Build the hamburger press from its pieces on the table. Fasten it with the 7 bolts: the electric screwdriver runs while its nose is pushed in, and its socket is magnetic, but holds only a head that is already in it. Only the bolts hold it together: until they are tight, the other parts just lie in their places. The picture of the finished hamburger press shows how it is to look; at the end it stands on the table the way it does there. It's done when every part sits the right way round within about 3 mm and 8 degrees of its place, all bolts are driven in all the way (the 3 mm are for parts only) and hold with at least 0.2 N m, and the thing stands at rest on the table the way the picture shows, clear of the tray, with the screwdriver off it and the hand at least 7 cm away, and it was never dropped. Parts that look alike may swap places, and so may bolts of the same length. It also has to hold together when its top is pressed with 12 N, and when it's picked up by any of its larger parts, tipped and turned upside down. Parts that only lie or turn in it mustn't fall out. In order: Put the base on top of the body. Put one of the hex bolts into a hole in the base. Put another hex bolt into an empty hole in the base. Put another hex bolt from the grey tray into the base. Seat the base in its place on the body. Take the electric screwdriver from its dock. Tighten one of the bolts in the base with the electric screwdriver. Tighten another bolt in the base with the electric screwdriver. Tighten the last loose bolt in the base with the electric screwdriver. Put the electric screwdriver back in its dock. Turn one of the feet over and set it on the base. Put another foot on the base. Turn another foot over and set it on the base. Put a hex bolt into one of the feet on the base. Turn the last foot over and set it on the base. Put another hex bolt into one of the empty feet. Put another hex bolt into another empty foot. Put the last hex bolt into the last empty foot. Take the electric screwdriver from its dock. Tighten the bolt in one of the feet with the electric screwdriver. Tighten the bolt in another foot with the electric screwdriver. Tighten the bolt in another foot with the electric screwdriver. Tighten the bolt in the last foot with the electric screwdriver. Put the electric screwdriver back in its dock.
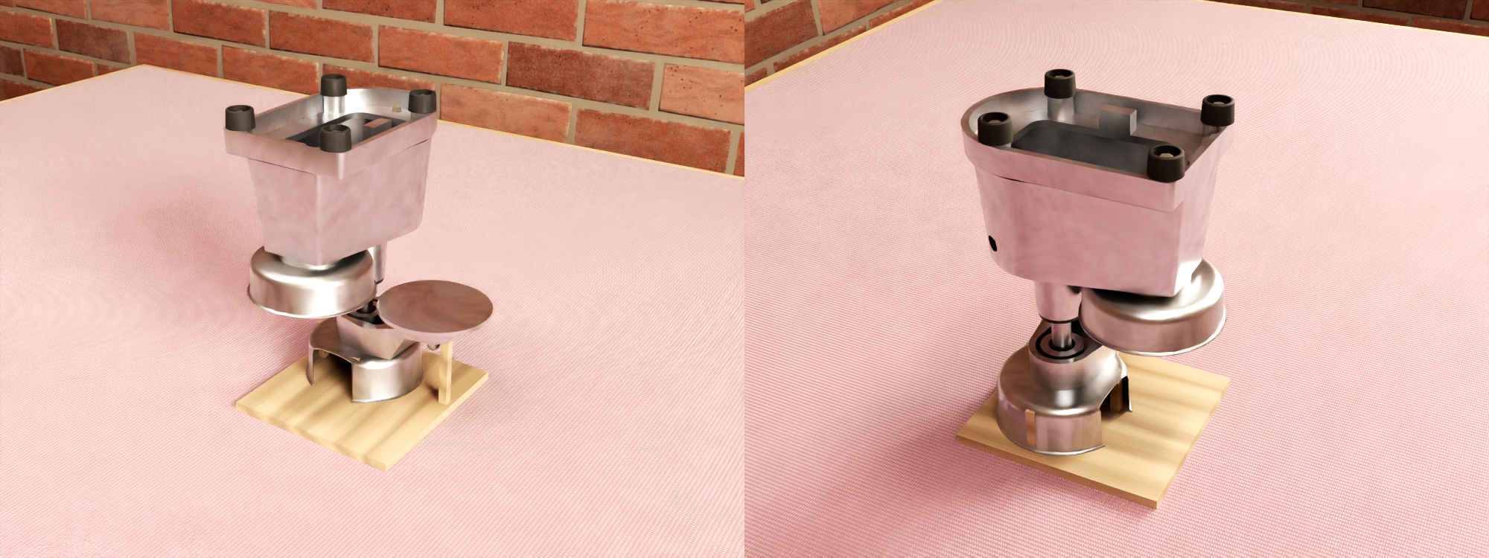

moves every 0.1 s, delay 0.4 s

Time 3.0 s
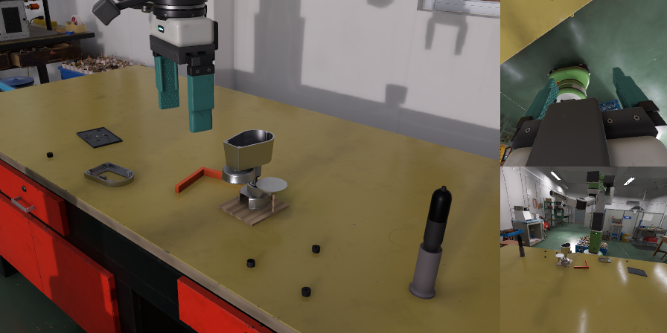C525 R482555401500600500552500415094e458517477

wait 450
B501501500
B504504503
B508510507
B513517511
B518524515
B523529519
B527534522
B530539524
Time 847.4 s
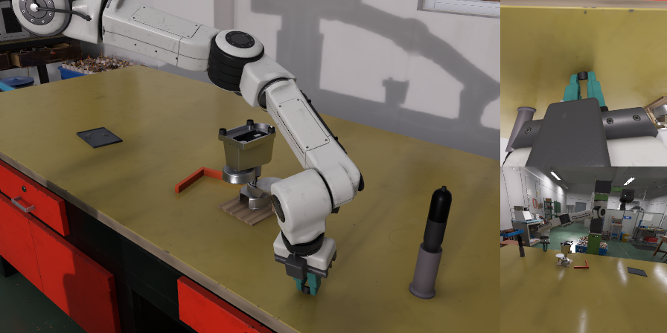C525 R533645425513596524412500548016e497554482

R500502500483500509500
R500502499485500508500e492515519
R500501500487500506500
R500500500490500504514
hold
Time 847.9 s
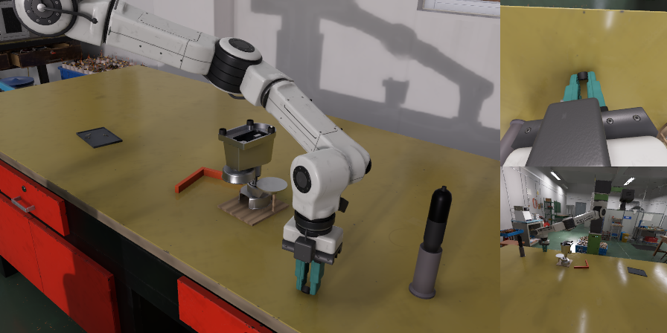C525 R532646425496600494412500548016e494562496

hold
hold
R500500500
hold
hold
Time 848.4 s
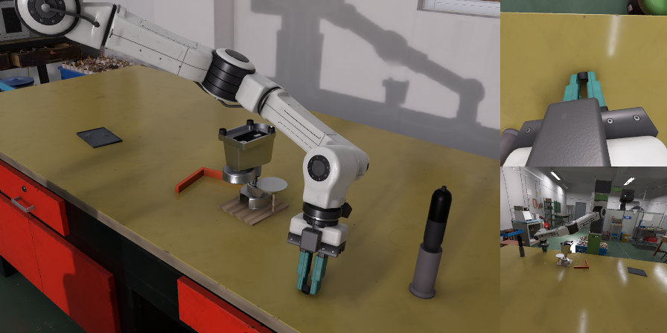C525 R533646425488597477412500548016e492566501

hold
R500500500502500499500
R500499500506500497500
R500499500511500494500
R501498501515500492500
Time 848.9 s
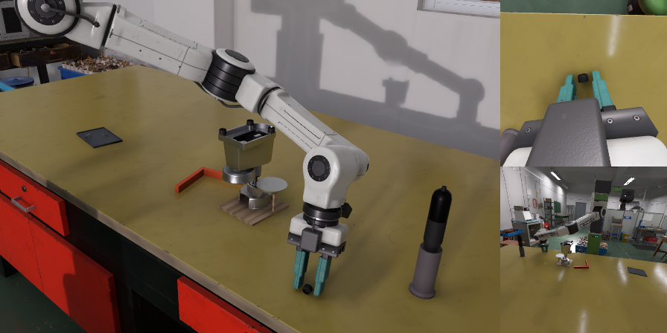C525 R533647425488597477412500548030e492566501

R501498501517500491500
R501498501517500491500e508480473
R501498502517500491500
R501498502518500491500
R500499501518500491500
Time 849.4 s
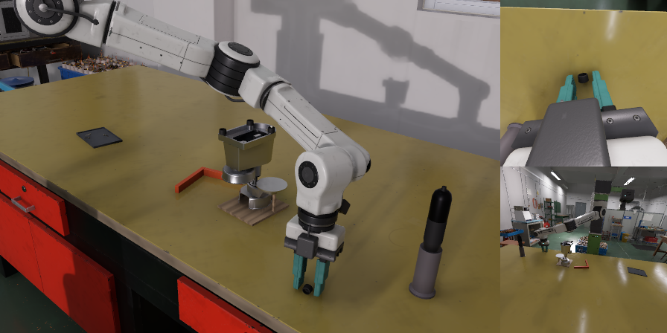C525 R533646425499600498412500548030e495560494

R500498500517500491500
R501498501517500491500
R501498501517500491500
R500498500517500491500
R499498500517500491500e490501460
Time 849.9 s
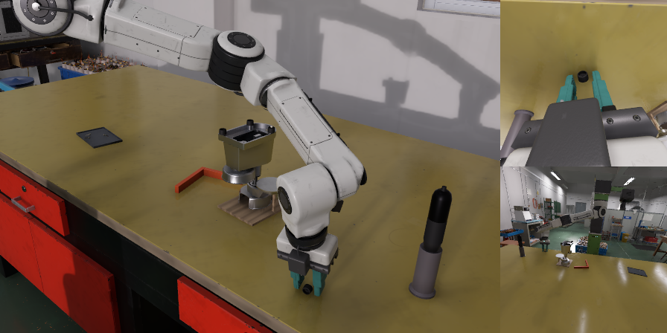C525 R533646426516595528412500548030e497553478

R499499501517500491500
R500499500514500492500
R499500500510500495500
R500499500505500497500
hold
